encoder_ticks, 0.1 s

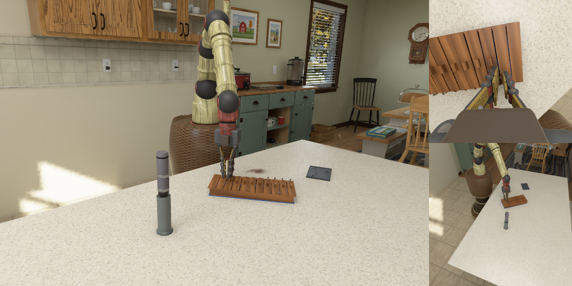R joints 32 20 35 86 1 38 26, 522 -302 49, 0 1 -100, -85 -52 -1, 10. Torso joints 154. Base. Camera 1307 -1064 474, -72 64 -27, 66 75 2
2411,2281,2445,3030,2061,2486,2341,10,154,0,0,2048

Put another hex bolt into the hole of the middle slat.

2412,2278,2449,3034,2064,2474,2337,8,154,0,0,2048
